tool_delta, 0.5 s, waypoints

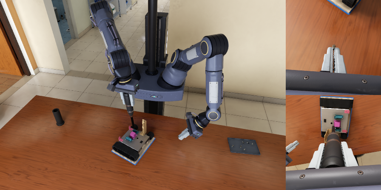R -74 612 716, 10 100 0, -90 9 42, 32. L 190 856 712, -61 79 -1, -1 0 100, 2. Base. Camera 915, -1 62 78, 100 1 0

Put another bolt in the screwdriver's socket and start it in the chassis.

R473435472518486543468 L500500500500500500499
